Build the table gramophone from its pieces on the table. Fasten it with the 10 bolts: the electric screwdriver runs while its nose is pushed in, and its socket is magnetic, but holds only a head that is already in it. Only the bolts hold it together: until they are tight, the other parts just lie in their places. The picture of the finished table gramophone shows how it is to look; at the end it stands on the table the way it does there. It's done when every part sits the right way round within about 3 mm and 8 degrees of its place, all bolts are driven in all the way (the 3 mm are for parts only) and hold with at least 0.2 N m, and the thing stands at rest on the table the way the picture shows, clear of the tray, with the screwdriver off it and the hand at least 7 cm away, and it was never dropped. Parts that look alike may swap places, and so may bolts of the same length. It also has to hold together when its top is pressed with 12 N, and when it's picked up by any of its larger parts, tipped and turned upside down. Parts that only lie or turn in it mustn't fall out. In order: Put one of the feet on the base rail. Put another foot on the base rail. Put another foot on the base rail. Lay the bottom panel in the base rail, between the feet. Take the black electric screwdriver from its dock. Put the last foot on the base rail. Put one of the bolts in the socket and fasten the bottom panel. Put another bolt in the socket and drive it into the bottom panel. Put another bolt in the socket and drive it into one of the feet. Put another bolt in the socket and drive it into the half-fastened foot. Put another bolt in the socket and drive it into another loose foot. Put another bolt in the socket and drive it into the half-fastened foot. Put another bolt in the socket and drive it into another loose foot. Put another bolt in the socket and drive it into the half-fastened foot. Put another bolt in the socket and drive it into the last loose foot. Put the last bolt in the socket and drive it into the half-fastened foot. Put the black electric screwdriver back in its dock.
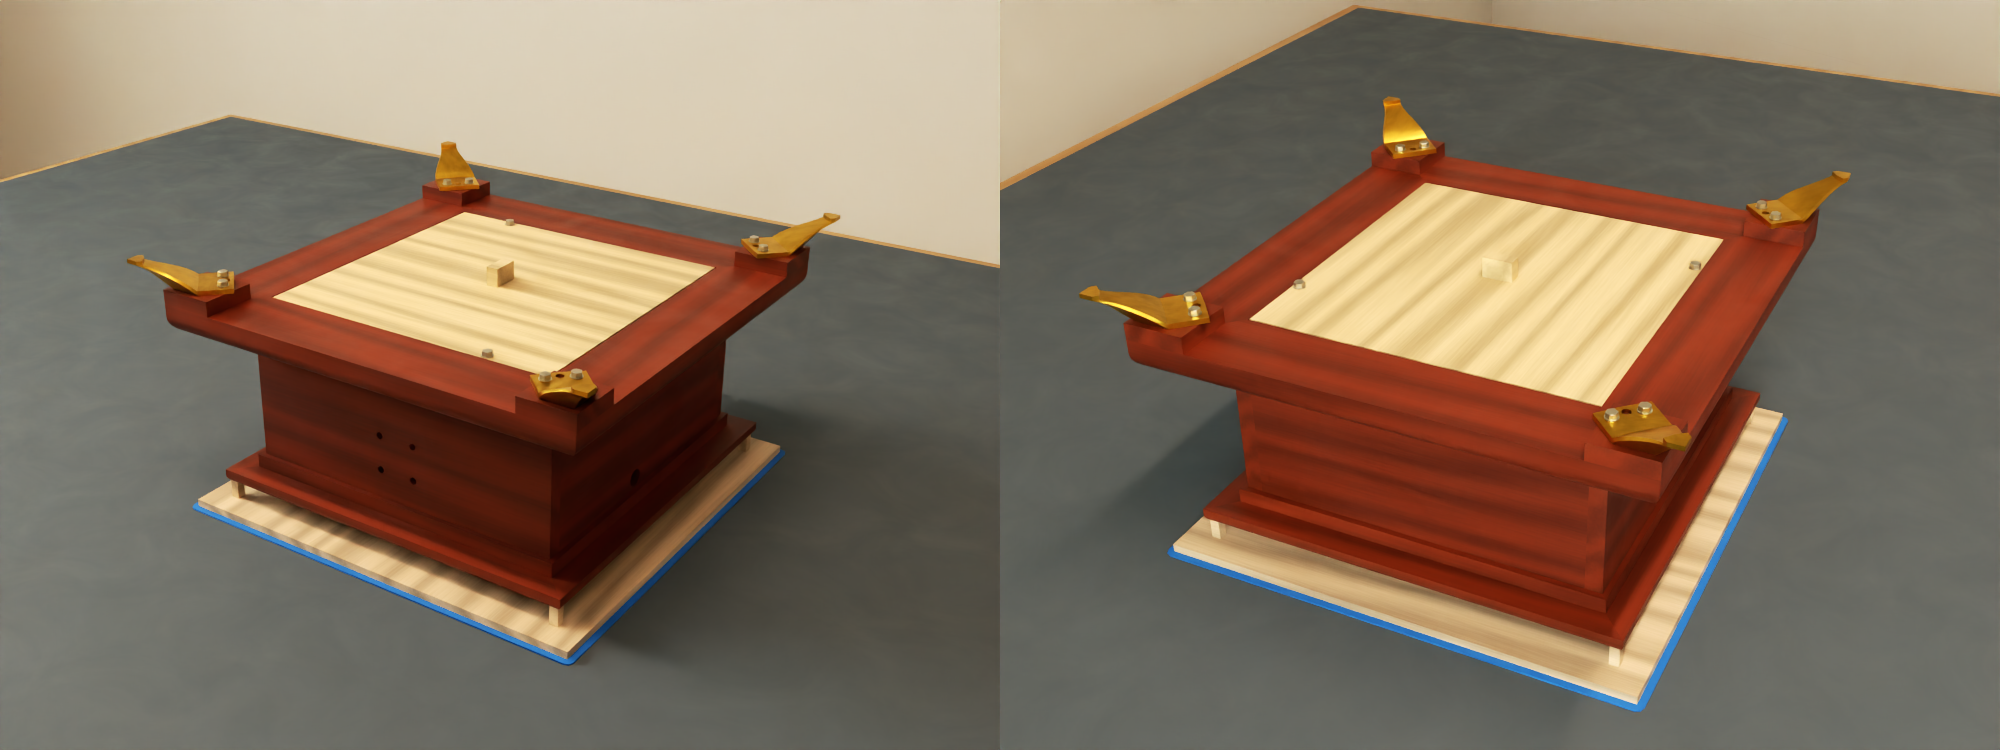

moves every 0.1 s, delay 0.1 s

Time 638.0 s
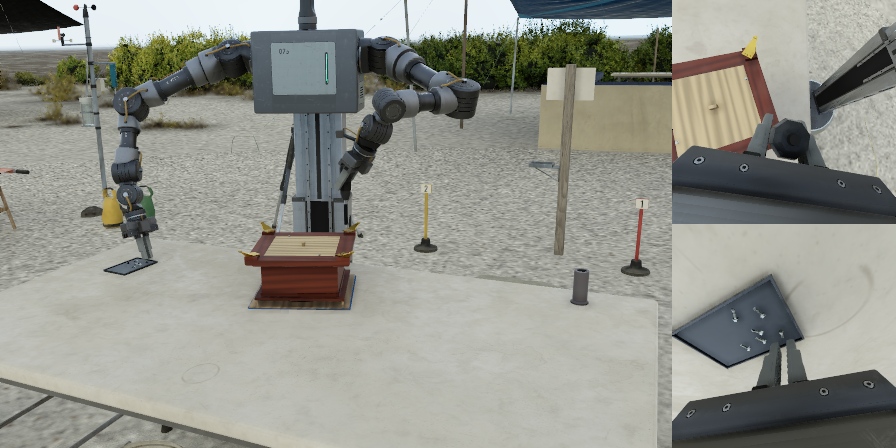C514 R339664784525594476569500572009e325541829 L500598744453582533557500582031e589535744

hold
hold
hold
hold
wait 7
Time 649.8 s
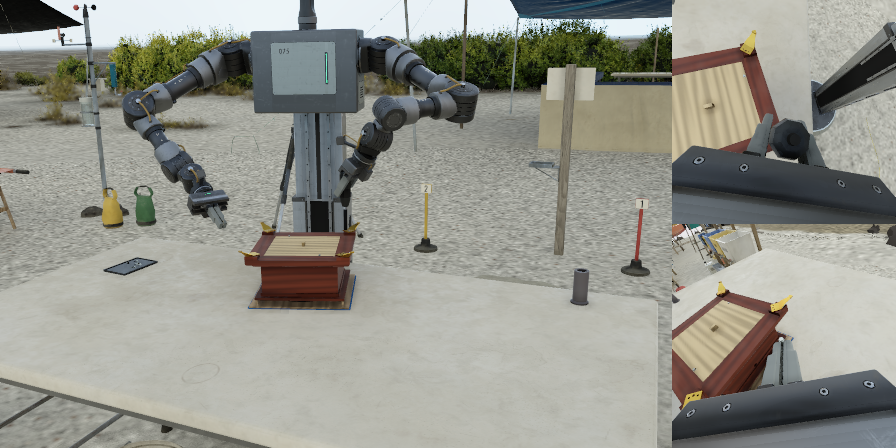C514 R416619715549549428417500444002e342543791 L500603744452581533557500582031e588538745

hold
hold
hold
hold
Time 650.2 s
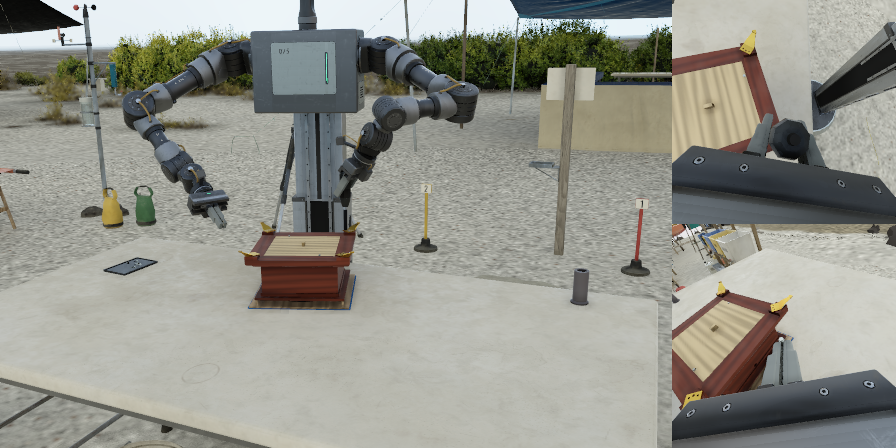C514 R416619715549549428417500444002e342543791 L500604744452581533557500582031e588538745

hold
hold
hold
hold
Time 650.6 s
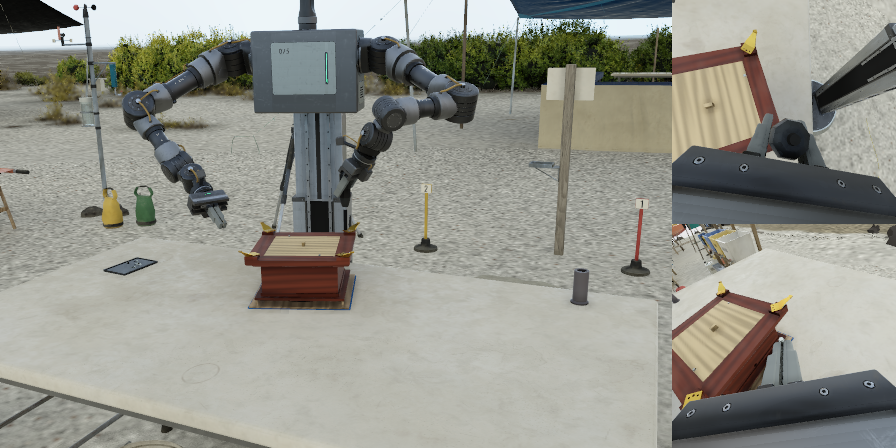C514 R416619715549549428417500444002e342543791 L500604744452581533557500582031e588538745

hold
hold
hold
hold
hold
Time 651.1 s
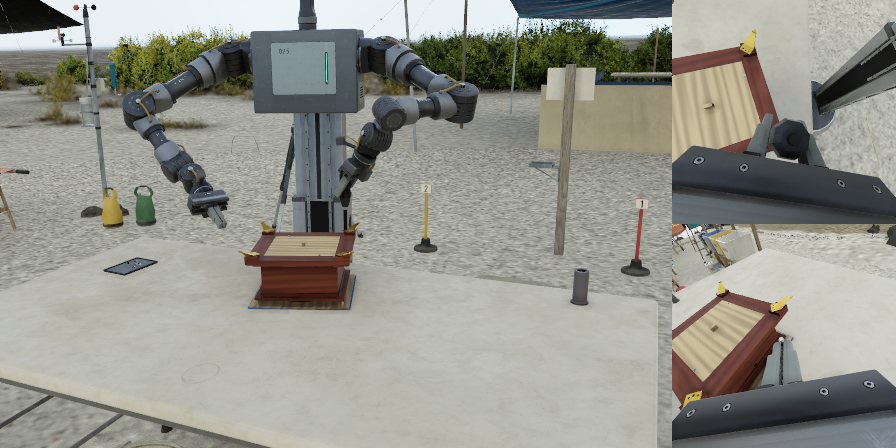C514 R416619715549549428417500444002e342543791 L500604744452581533557500582031e588538745

hold
L501501500
L501498500
L501495500
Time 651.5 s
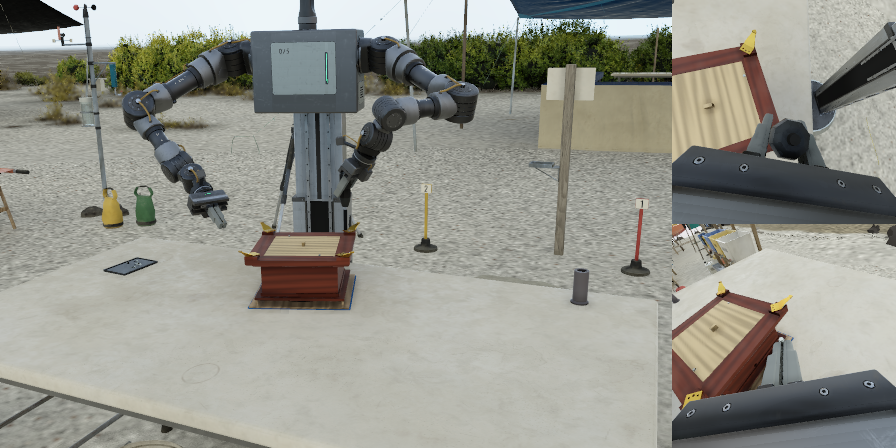C514 R416619715549549428417500444002e342543791 L500603744452581533557500582031e588537745

R500500500 L501493500
L501490499
L501489499
L500493500
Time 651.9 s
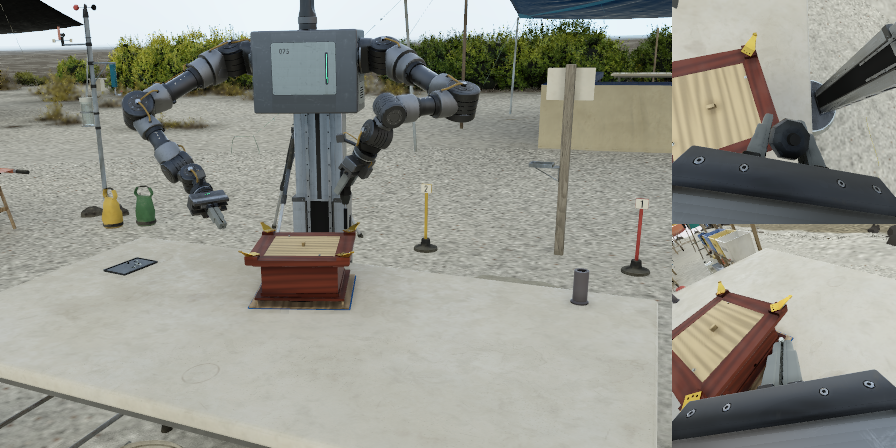C514 R416619715549549428417500444002e341543791 L500600744452581533557500582031e589536745

L500496500
hold
hold
hold
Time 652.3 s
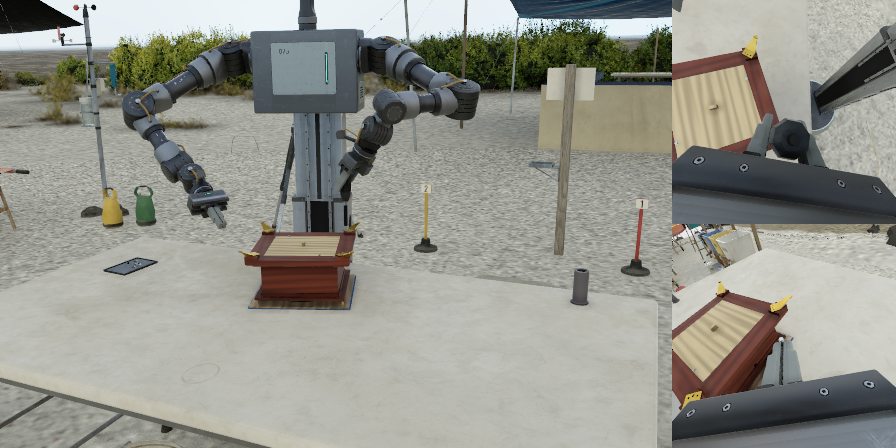C514 R415619715549549428417500444002e342543791 L500599744452581533557500582031e589535745

hold
hold
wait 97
L500494500
L499487500
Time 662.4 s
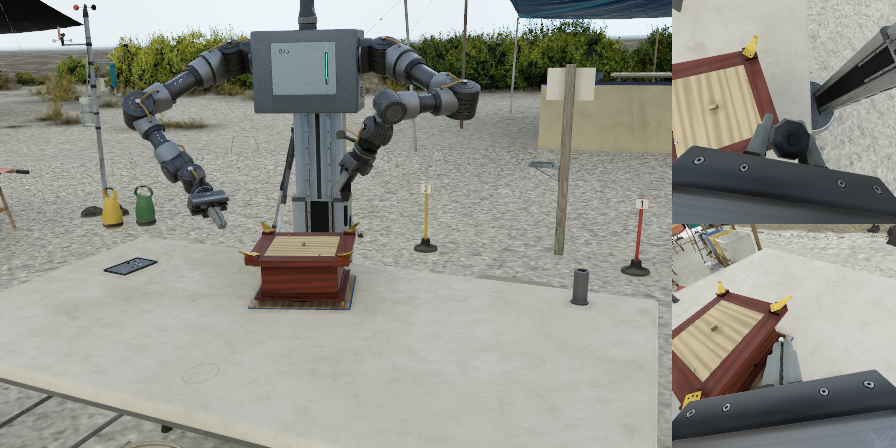C514 R416619715549549428417500444002e342543791 L500599744452581533557500582031e589535745

L493478498500498500500
L486471496500497500500
L472472491500496500500e480487483
L459478488500495500500
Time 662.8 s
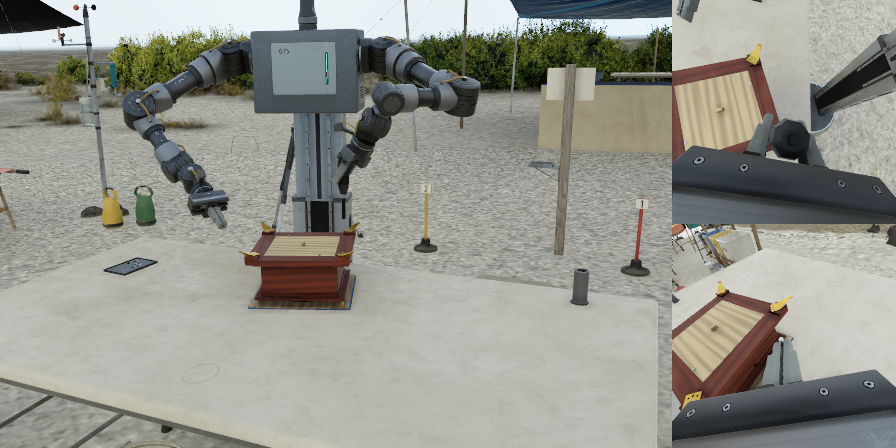C514 R416619715549549428417500444002e342543791 L497590743451581532555500584031e586531741

L449487484500494499500
L445491482500494500500
L444494481500494500500
L446495481499494500500
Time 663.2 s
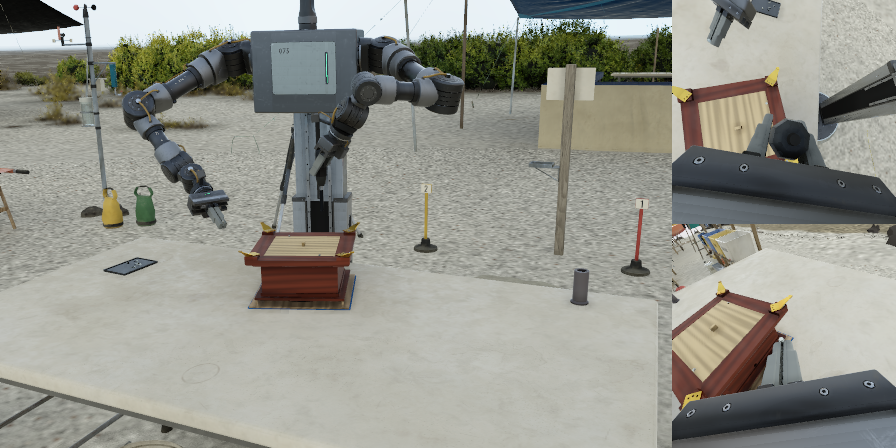C514 R415619715549549428417500444002e342543791 L476586736449582528548500587031e567531733

L446496482499494500500
L446496483499494500500
L444496483500494500500
L442496482500494500500
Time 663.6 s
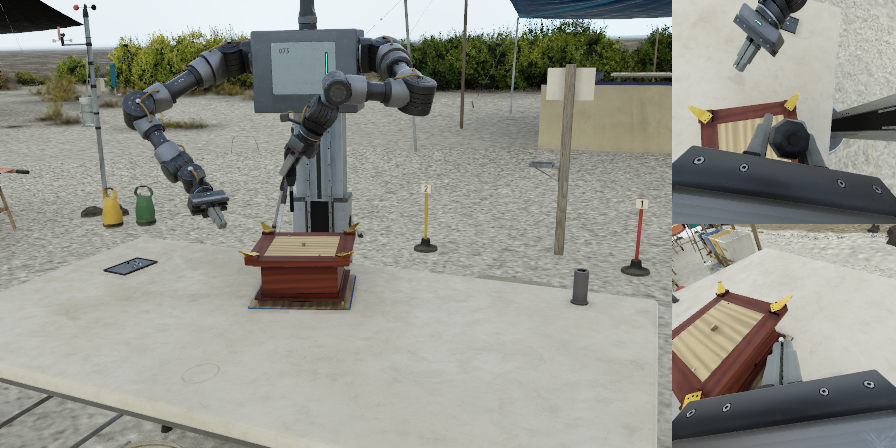C514 R416619715549549428417500444002e342543791 L455584730448582524541500591031e547530728

L443496481500494500500
L445495481499494501500
L447495481499494501500
L449495482499495501500
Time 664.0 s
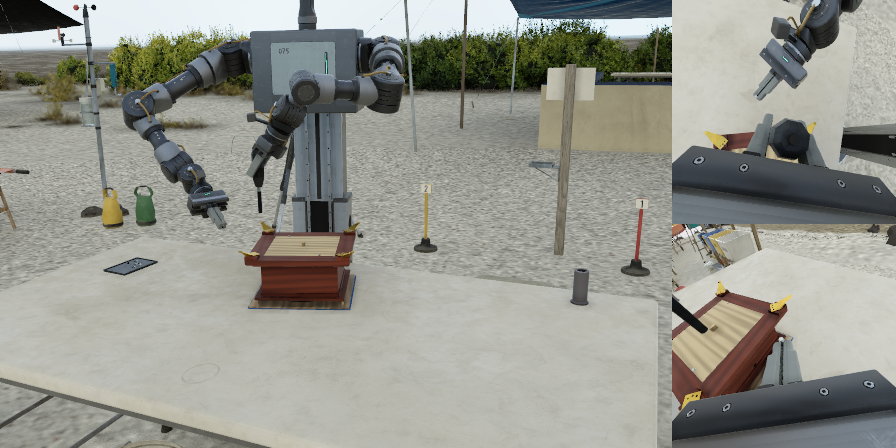C514 R415619715549549428417500444002e342543791 L432583723446581520534499594031e525527728

L457496484499495500500
L464498487499496500500
L475501490499497500500
L485503493
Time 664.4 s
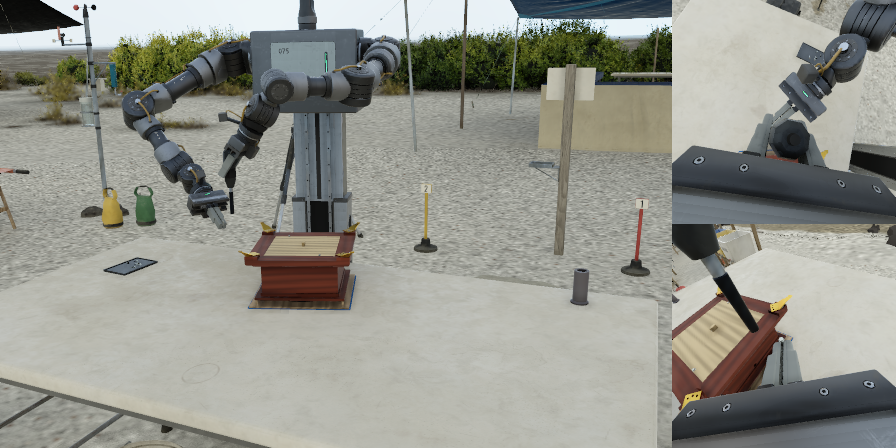C514 R415619715549549428417500444002e342543791 L415582717445581517529500596031e508522732

L493505496
L497505499500499501500
hold
hold
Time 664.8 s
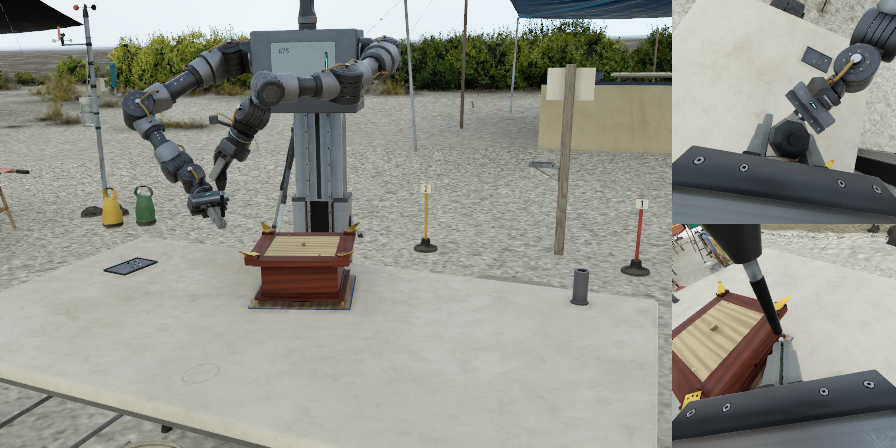C514 R415619715549549428417500444002e342543791 L412584716444581516528500596031e505523733

hold
hold
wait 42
L500501500
L500503500
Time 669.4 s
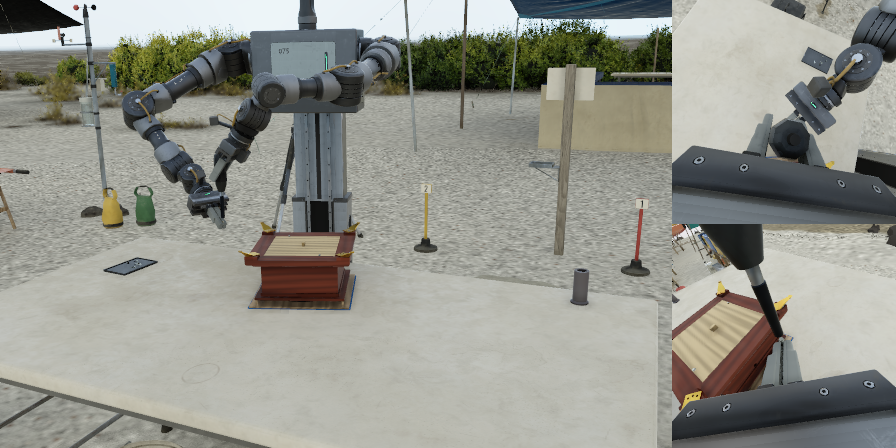C514 R415619715549549428417500444002e342543791 L412584716444581516527500596031e505523733

L500504501500500499500
L500504501
hold
L500502500
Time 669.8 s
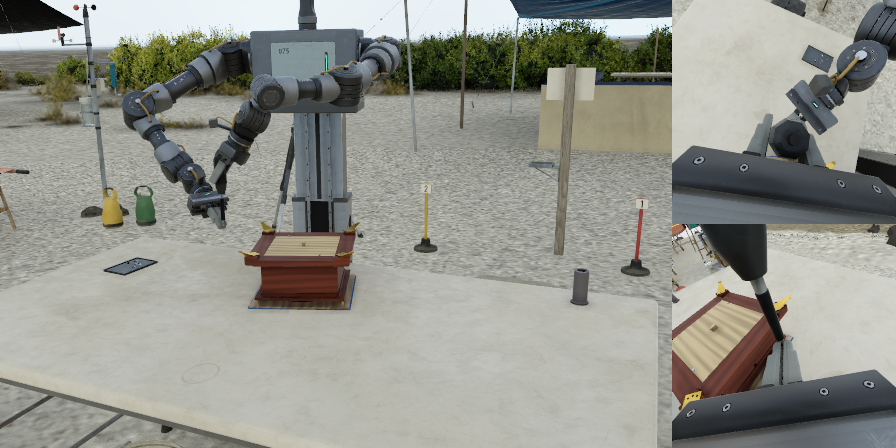C514 R415619715549549428417500444002e342543791 L412586716444582516527500596031e504524733

hold
L500501500
L500500500500497500500
L501500500500495500500
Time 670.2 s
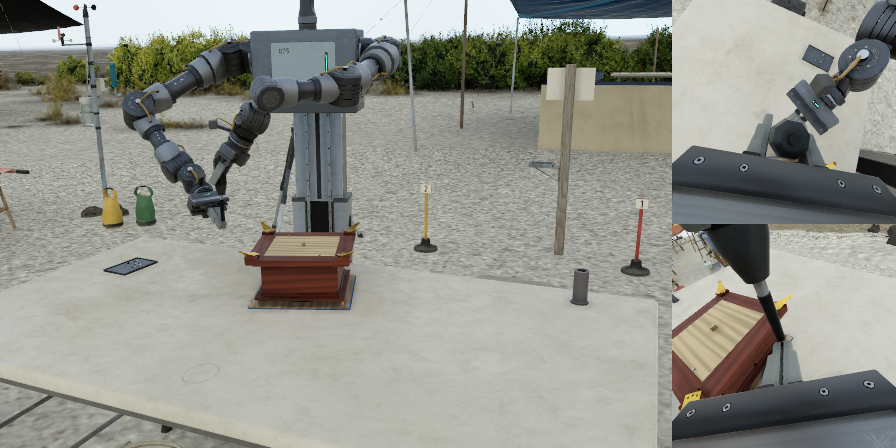C514 R415619715549550428417500444002e342543791 L411587716444582515526500597031e504524733

L501500500500493500500
L501500501500493500500
L500501502500497500500
L499501502500504500500
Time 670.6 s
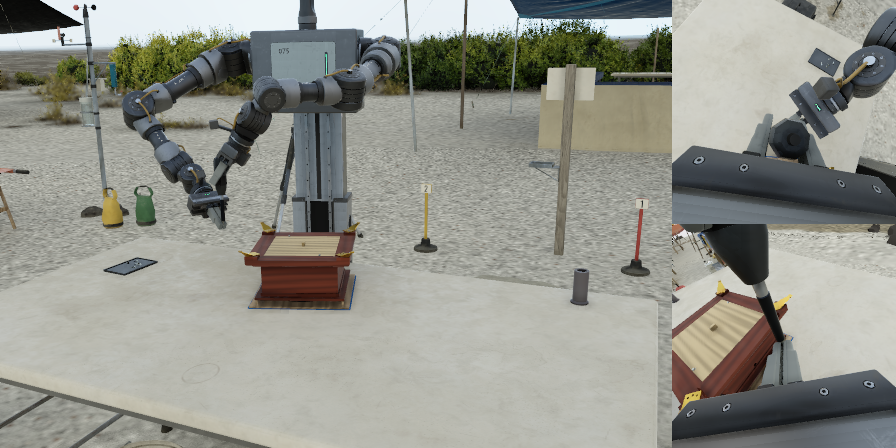C514 R416619715549550429418500443002e342543791 L412587716443582510519500598031e507526733

R500498500 L499501502500511500500
L501500502500516500500
L501499501500513501500
hold
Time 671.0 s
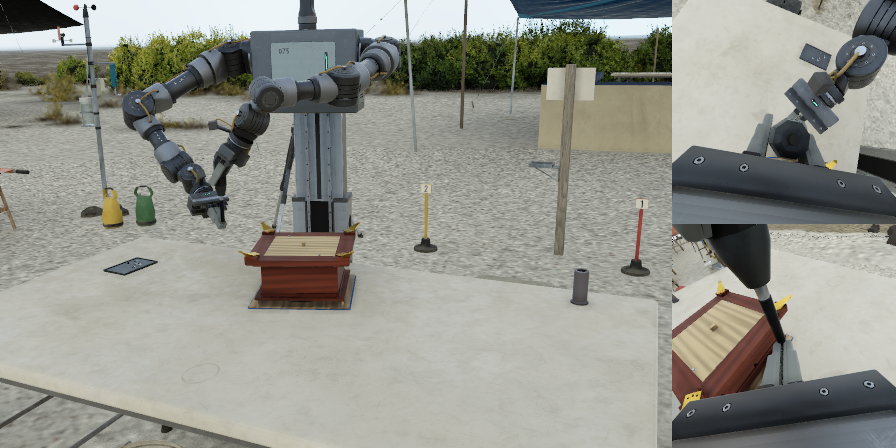C514 R415619715549549428417500444002e342543791 L411587716445581520535500594031e501522734

L501500500500496500500
L501499499500490500500
L501499499500490500500
L501499499
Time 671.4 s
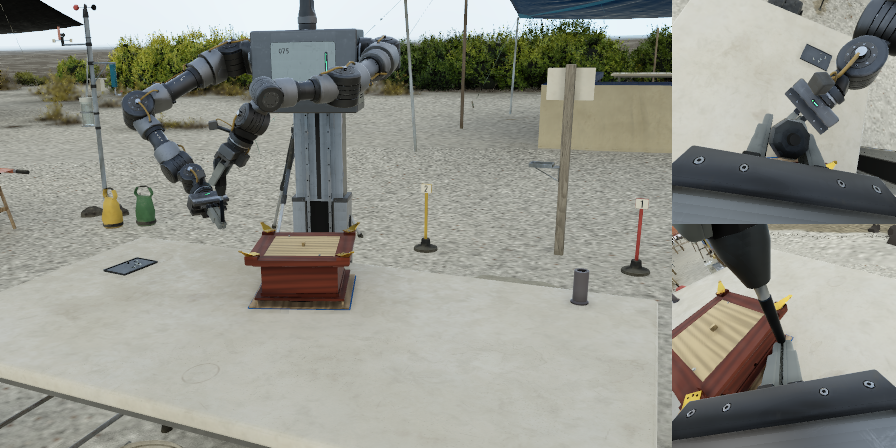C514 R416619715549550428418500443002e342543791 L412587716444581516527500596031e504525733

L500500500500498500500
hold
hold
hold
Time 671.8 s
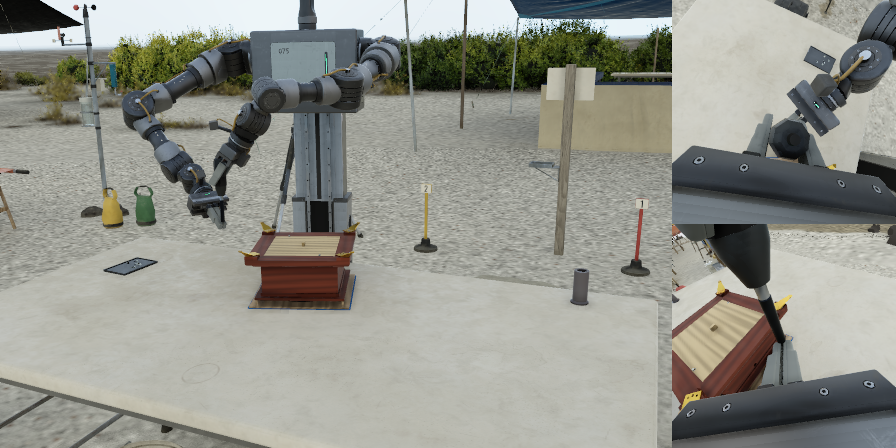C514 R415619715549550428418500443002e342543791 L411587716444581515525500597031e505525733

L501499500
hold
hold
hold
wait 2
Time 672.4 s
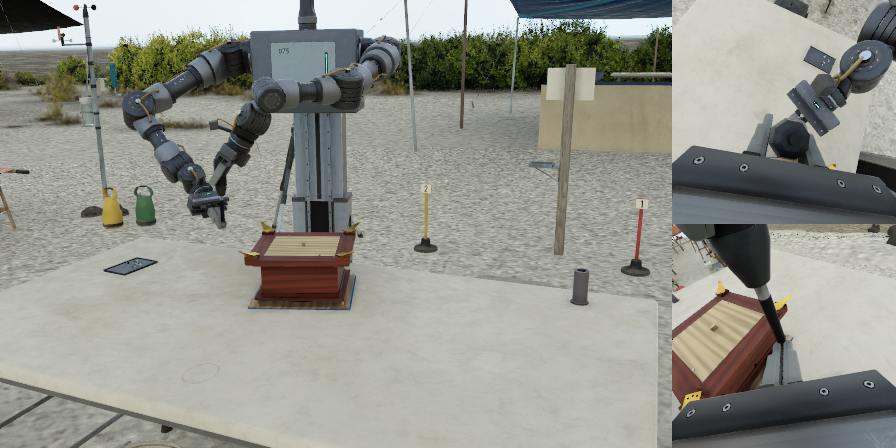C514 R415619715549550428417500444002e342543791 L411587716444581515525500597031e505525733

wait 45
R500500500500500500514
R500500500500500500510
hold
hold
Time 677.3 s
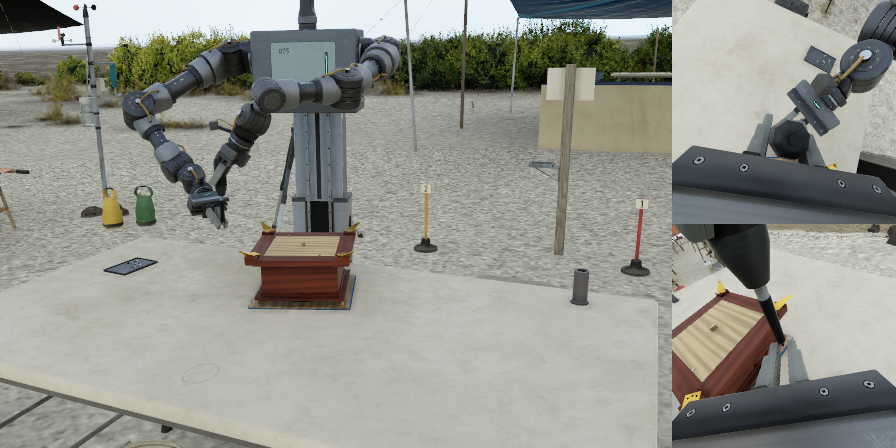C514 R415619715549550428417500444012e342543791 L412587716444581515525500597031e505525733

R499500503 L502497502
R495502507500499501500 L504495505500499500500
R488506514501499504500 L511495512500497500500e521504494
R478510521502498508500 L520497520500494499500
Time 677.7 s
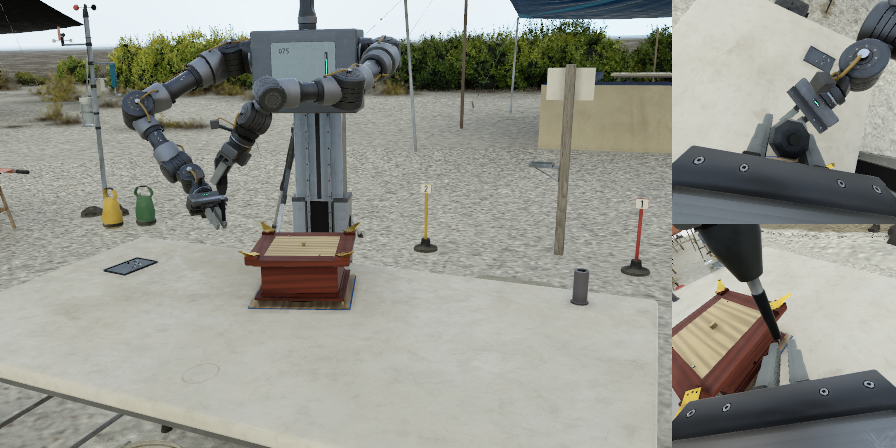C514 R413620718549551429418499443012e340542793 L413586718444582514523500597031e508526732

R468515526503497514500 L530501529500491500500
R460519528504496520500 L537506536500489500500
R455521528506495524503e483485514 L540510540500489500500
R453522528507493525500 L540510541500489500500
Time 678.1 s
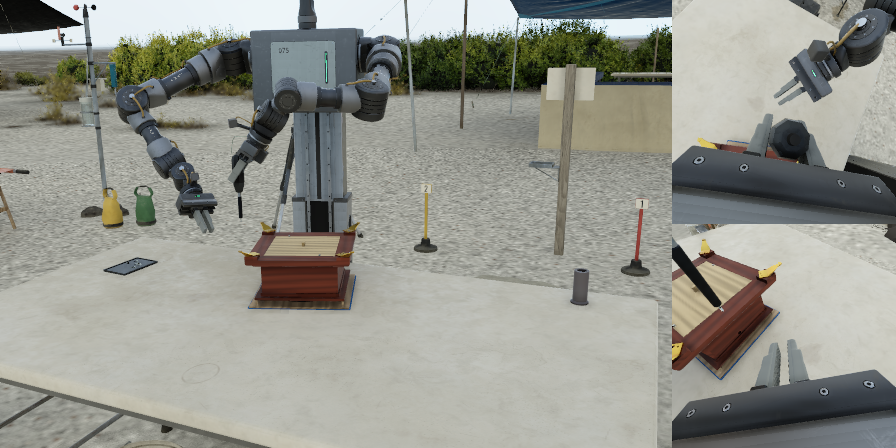C514 R399627728538565434423483438012e334537798 L427589730443582505509501600031e527536731

R452523529508492525500e487487512 L537510538501489500500e537521505
R453522529509491525495e490489511 L532509534501490500500
R453522529511491524500 L527510528501492500500
R452521529511490524500e495492505 L520510520500494500500
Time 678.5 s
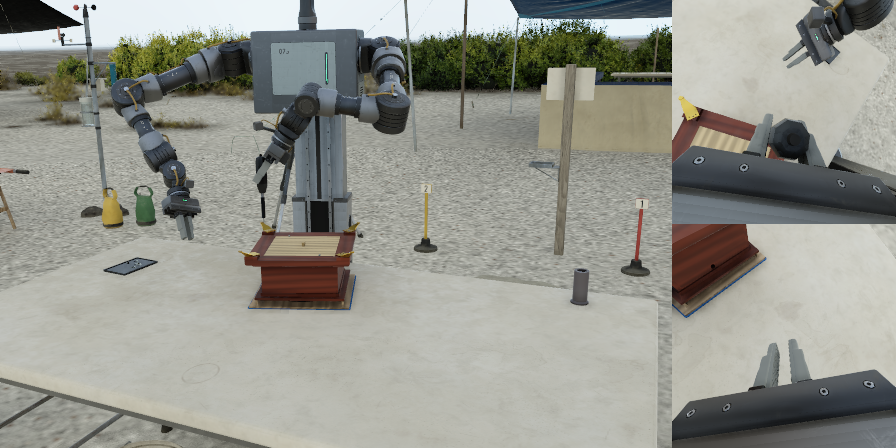C514 R380636740520583447440468427014e330533803 L440593744442582497495500600031e539544733

R452521529512489523505e496495505 L512511511
R452522529513489522500 L506511505500499500500
R451522529514489521500 L502510501
R449522530515488521500 L501508499
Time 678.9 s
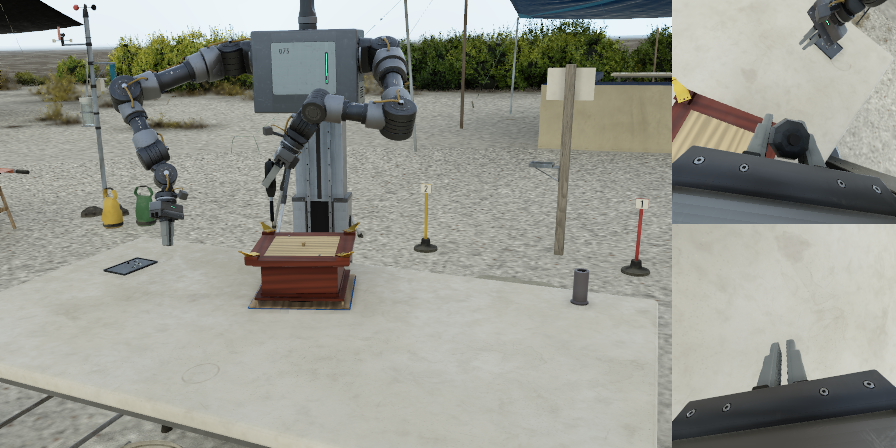C514 R361645752500593464462467414009e329531804 L444597746442582495492500600031e543548735

R449520530516487520500e503504496 L500504500
R450518530517488519500 L500501500
R452517530517488518500
R455517528517488516500
